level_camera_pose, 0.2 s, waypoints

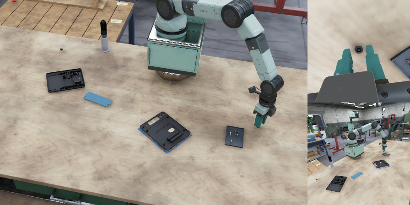R 517 1216 1149, 1 100 -1, -71 0 -70, 26. Camera 1249, 2 69 72, 100 -3 0
R629804537501600499429500430026

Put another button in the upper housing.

R629806538501600499447500415026
